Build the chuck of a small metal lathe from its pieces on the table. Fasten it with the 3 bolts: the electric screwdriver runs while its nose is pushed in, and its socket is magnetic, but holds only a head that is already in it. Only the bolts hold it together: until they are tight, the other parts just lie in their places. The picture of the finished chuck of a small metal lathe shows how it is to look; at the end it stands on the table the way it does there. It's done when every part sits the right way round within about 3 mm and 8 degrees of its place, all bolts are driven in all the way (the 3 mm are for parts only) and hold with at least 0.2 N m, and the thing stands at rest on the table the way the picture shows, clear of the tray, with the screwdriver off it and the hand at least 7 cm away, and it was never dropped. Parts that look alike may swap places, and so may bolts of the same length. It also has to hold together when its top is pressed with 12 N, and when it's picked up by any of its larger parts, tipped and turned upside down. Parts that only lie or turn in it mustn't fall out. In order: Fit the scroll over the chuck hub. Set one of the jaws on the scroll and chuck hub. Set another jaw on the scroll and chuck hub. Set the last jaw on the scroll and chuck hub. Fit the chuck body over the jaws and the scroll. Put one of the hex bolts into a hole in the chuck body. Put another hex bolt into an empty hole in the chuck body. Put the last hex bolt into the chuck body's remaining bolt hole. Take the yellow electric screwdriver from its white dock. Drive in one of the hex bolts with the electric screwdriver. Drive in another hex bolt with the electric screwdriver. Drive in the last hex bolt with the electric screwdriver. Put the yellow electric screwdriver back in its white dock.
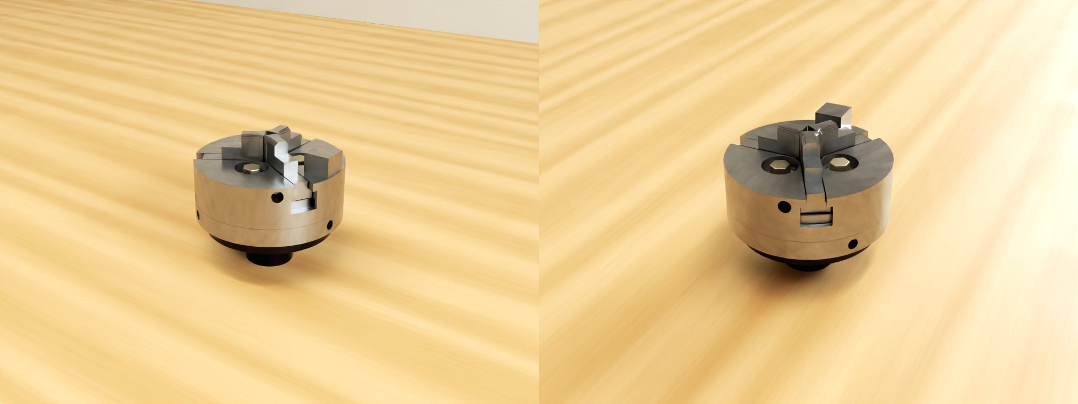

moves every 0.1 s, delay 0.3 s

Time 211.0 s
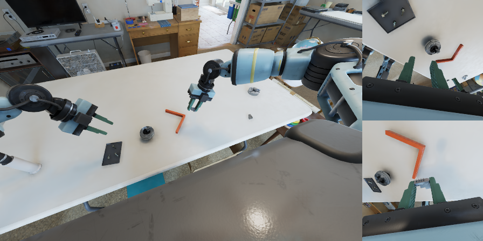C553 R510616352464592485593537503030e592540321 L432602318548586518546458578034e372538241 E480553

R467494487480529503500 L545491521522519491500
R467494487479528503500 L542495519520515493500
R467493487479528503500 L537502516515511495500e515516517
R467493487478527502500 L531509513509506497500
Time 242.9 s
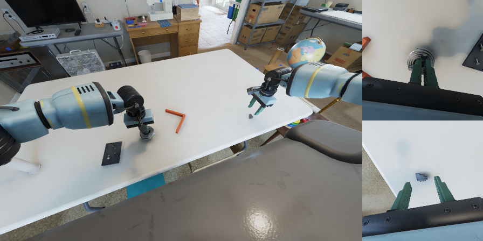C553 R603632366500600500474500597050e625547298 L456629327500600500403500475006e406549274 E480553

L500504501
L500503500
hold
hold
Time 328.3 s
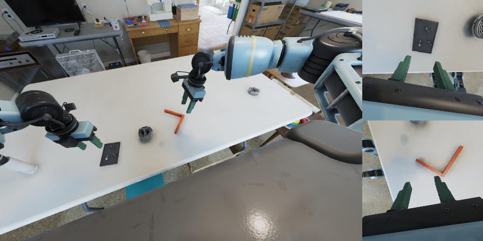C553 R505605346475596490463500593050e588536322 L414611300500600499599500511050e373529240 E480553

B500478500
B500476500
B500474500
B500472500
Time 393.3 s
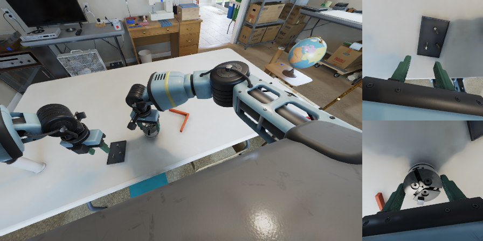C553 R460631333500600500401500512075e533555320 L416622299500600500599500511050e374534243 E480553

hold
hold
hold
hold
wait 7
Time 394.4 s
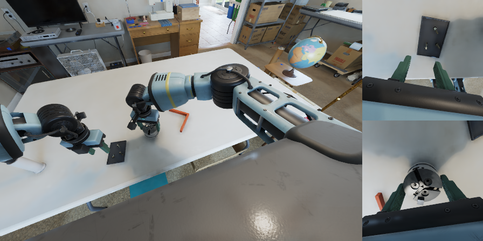C553 R460631333500600500401500512075e533555320 L416622299500600500599500511050e374534243 E480553

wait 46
R500500500
hold
hold
R500501499
hold
R501500499
hold
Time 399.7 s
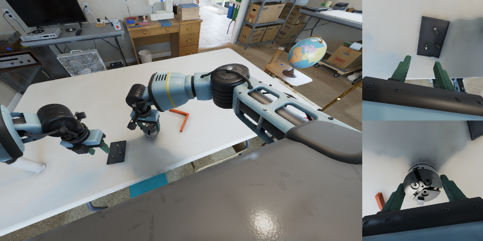C553 R460631333500600500401500512075e533555320 L416622299500600500599500511050e374534243 E480553

R501501501
hold
R500501501
hold
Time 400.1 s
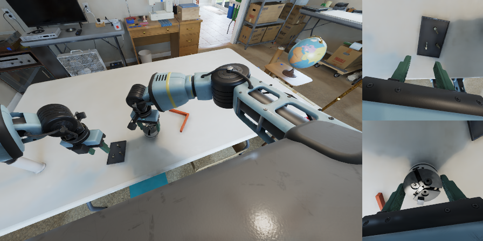C553 R461631333500600500401500512075e533555320 L416622299500600500599500511050e374534243 E480553

R499500500
hold
R499501500
R500501499
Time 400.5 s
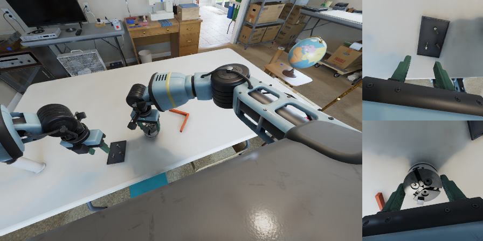C553 R461631333500600500401500512075e533555320 L416622299500600500599500511050e374534243 E480553

hold
R500500499
R501500499
R500501500
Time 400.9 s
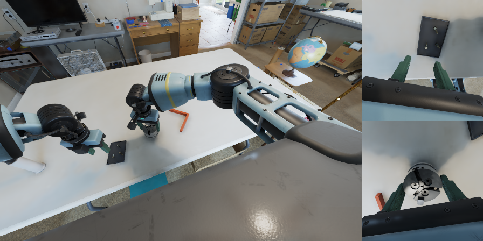C553 R460631333500600500401500512075e533555320 L416622299500600500599500511050e374534243 E480553

hold
hold
hold
hold
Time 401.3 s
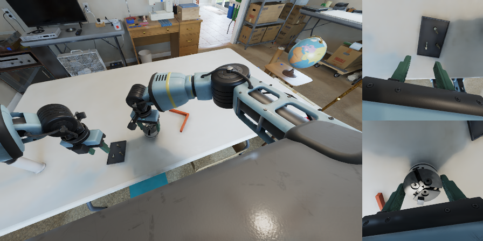C553 R460631333500600500401500512075e533555320 L416622299500600500599500511050e374534243 E480553

hold
Re503513499
hold
hold
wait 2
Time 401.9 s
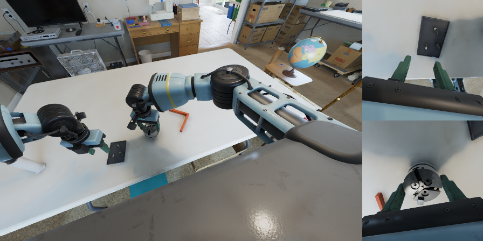C553 R460631333500600500401500512075e534558320 L416622299500600500599500511050e374534243 E480553

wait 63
R500500501
R499500500
hold
R500500499
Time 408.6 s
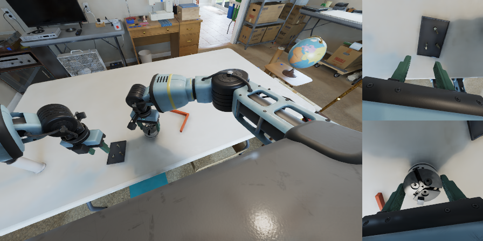C553 R460631333500600500401500512075e534558320 L416622299500600500599500511050e374534243 E480553

R501500499
hold
R502501500
R502501501
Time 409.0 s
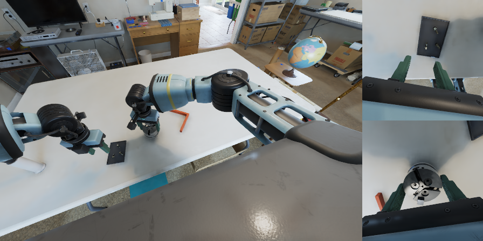C553 R460631333500600500401500512075e534558320 L416622299500600500599500511050e374534243 E480553

R501501502
hold
R499501501
hold
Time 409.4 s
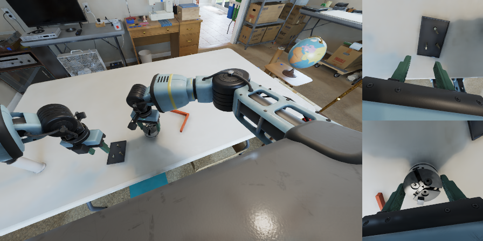C553 R461631333500600500401500512075e534558320 L416622299500600500599500511050e374534243 E480553

R499500500
hold
R499501499
R500500499
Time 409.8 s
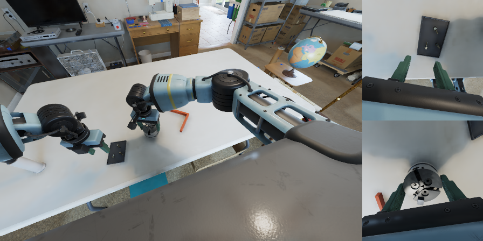C553 R461631334500600500401500512075e534558320 L416622299500600500599500511050e374534243 E480553

R501500499
hold
R501501500
R500501501
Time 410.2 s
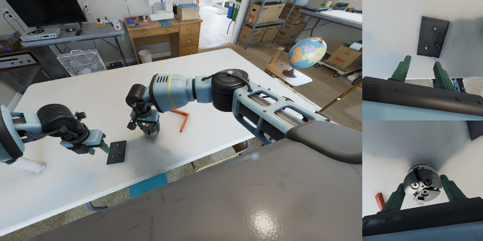C553 R460631333500600500401500512075e534558320 L416622299500600500599500511050e374534243 E480553

hold
hold
hold
hold
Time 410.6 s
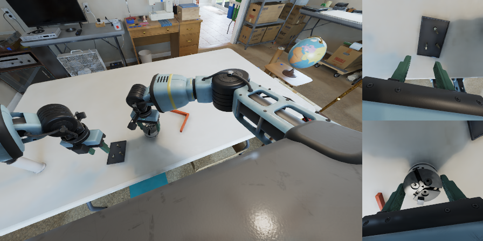C553 R460631333500600500401500512075e534558320 L416622299500600500599500511050e374534243 E480553

Re501509499
hold
hold
hold
hold
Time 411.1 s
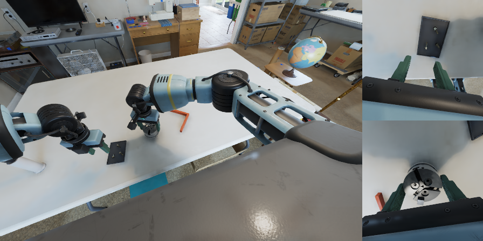C553 R461631333500600500401500512075e534560319 L416622299500600500599500511050e374534243 E480553

hold
hold
hold
hold
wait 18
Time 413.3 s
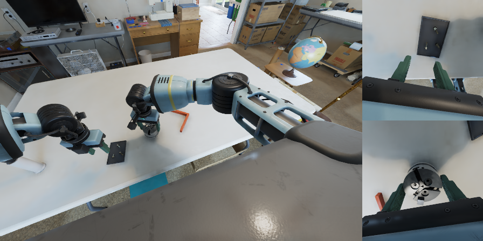C553 R460631333500600500401500512075e534560319 L416622299500600500599500511050e374534243 E480553

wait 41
R499501500
hold
R500500499
hold
R501500499
R501501500
R501501501
hold
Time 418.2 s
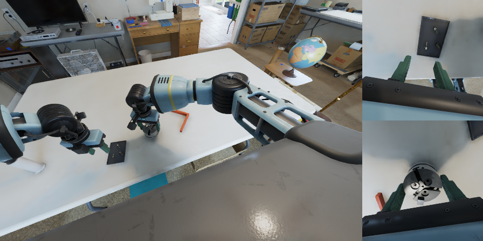C553 R461631333500600500401500512075e535560319 L416622299500600500599500511050e374534243 E480553

R501500501
R500500502
R499501502
R499501500
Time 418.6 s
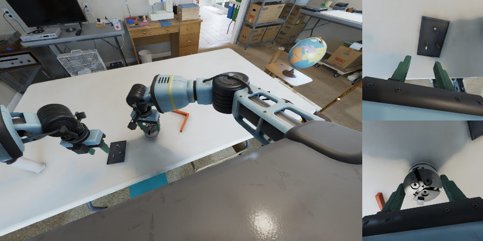C553 R461631333500600500401500512075e535560320 L416622299500600500599500511050e374534243 E480553

R499501499
R499500499
R500500499
hold
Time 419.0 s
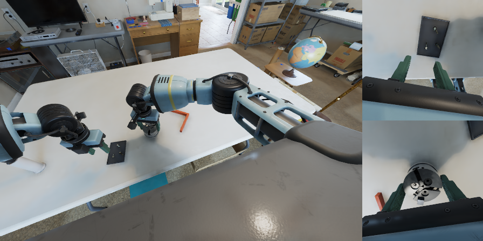C553 R460631334500600500401500512075e534560319 L416622299500600500599500511050e374534243 E480553

R501501499
hold
R500501500
R500501501
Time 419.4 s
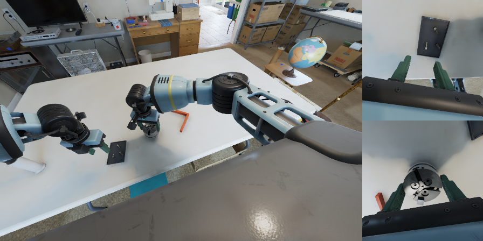C553 R461631333500600500401500512075e535560319 L416622299500600500599500511050e374534243 E480553

hold
hold
hold
hold
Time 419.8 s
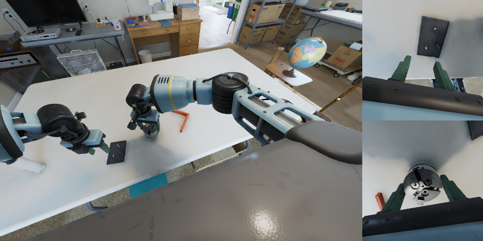C553 R461631333500600500401500512075e534560319 L416622299500600500599500511050e374534243 E480553

Re500504499
hold
hold
hold
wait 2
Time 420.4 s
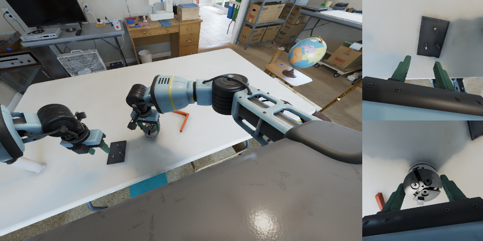C553 R461632334500600500401500512075e535561319 L416622299500600500599500511050e374534243 E480553

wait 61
R499500500
hold
R499500499
hold
R501501499
R502501499
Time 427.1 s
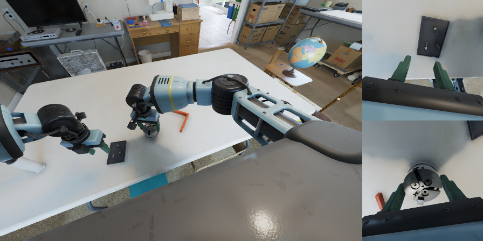C553 R460632333500600500401500512075e534561319 L416622299500600500599500511050e374534243 E480553

R502500500
R502501501
R501501502
R500501502
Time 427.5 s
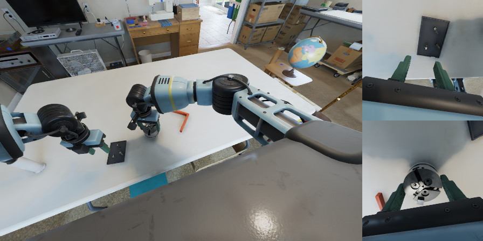C553 R461632333500600501401500512075e535561319 L416622299500600500599500511050e374534243 E480553

R499501502
R498501501
R498501500
R498500499
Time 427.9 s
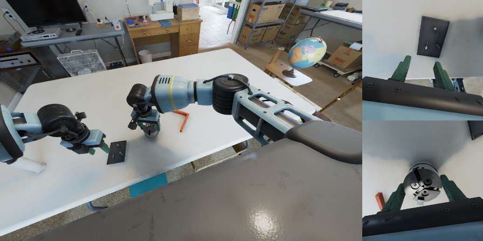C553 R461631334500600500401500512075e535561319 L416622299500600500599500511050e374534243 E480553

R500500499
R500500499
R501500499
R502501499
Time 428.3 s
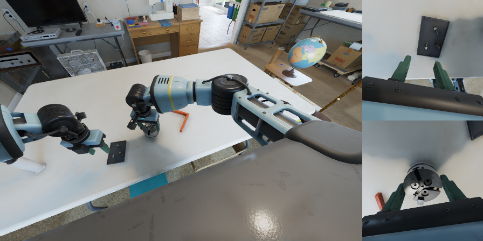C553 R460632333500600500401500512075e534561319 L416622299500600500599500511050e374534243 E480553

R501501500
R500501501
hold
hold
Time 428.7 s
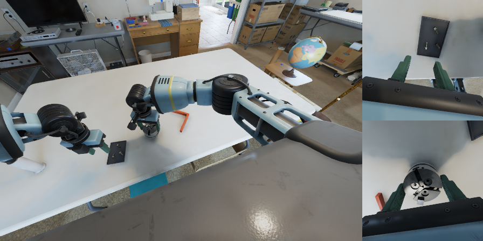C553 R461632333500600501401500512075e535561319 L416622299500600500599500511050e374534243 E480553

hold
hold
hold
hold
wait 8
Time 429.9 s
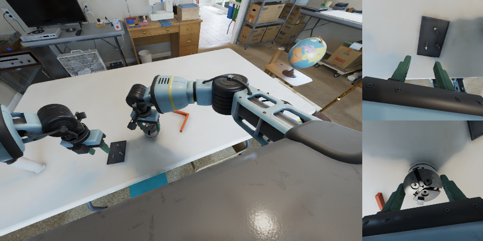C553 R460632334500600500401500512075e535561319 L416622299500600500599500511050e374534243 E480553

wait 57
R499500501
hold
R499500500
R500501499
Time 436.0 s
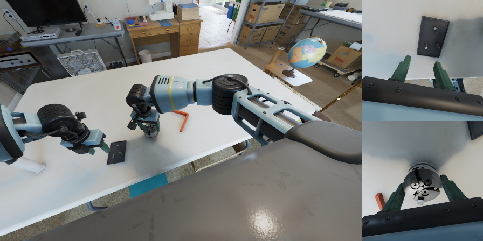C553 R460632334500600500401500512075e534561319 L416622299500600500599500511050e374534243 E480553

hold
R502500499
hold
R502501501
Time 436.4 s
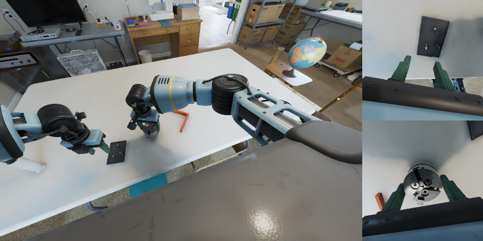C553 R460632333500600500401500512075e534561319 L416622299500600500599500511050e374534243 E480553

R501501502
R500501502
R499501502
R499501502
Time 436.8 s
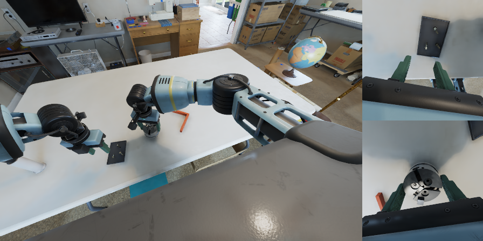C553 R461631334500600500401500512075e535561319 L416622299500600500599500511050e374534243 E480553

R498501501
R498501499
R499500498
R500500498
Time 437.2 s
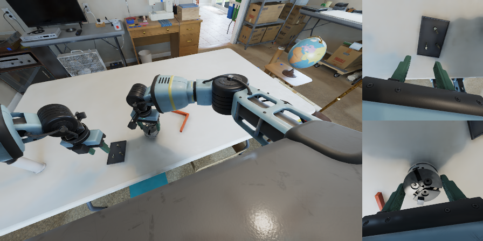C553 R460632334500600500401500512075e534561319 L416622299500600500599500511050e374534243 E480553

R501500499
R502500499
R502501500
R500501501
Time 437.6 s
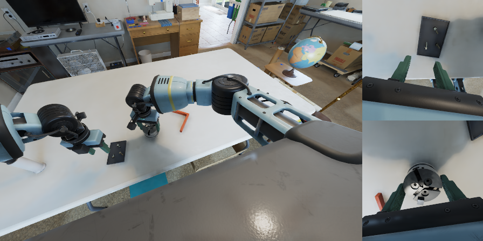C553 R460632333500600500401500512075e534561319 L416622299500600500599500511050e374534243 E480553

R500501501
hold
hold
hold
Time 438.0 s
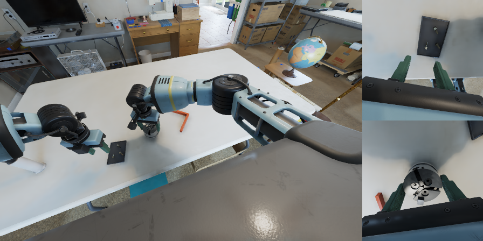C553 R461632334500600500401500512075e535561319 L416622299500600500599500511050e374534243 E480553

Re500505499
hold
hold
hold
hold
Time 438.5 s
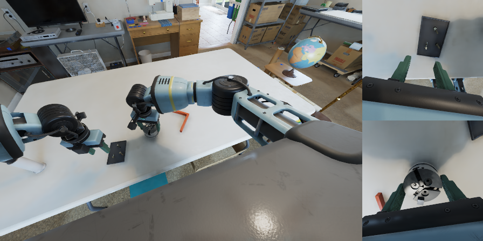C553 R461632334500600500401500512075e535562319 L416622299500600500599500511050e374534243 E480553

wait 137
R500500501
hold
R500498500
R500497500
R499495500
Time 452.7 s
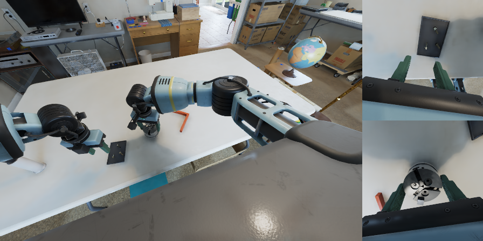C553 R461632334500600500401500512075e535562319 L416622299500600500599500511050e374534243 E480553

R499494500
R499495499
R500496499
R500497500
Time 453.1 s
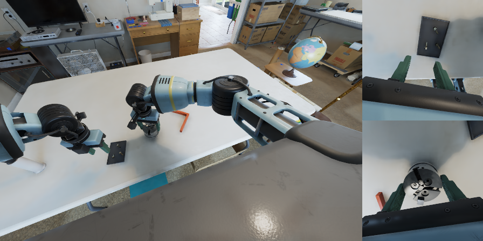C553 R460630334500600500401500512075e535562319 L416622299500600500599500511050e374534243 E480553

hold
hold
hold
hold
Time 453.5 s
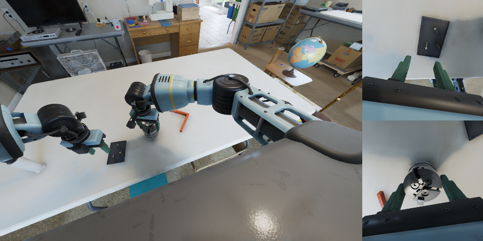C553 R460629333500600500401500512075e535561319 L416622299500600500599500511050e374534243 E480553

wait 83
R500496500
R500493500
R500486500
R500480501500499500500
R499475506500496500500
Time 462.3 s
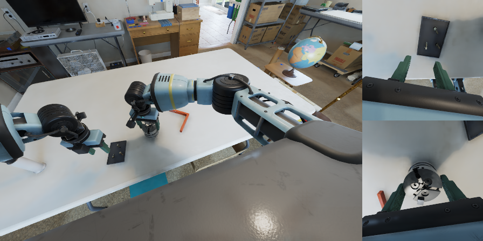C553 R460628333500600500401500512075e535561319 L416622299500600500599500511050e374534243 E480553

R499475511500492500500
R498477516500488500500
R498481519500486500500
R498485516500488500500
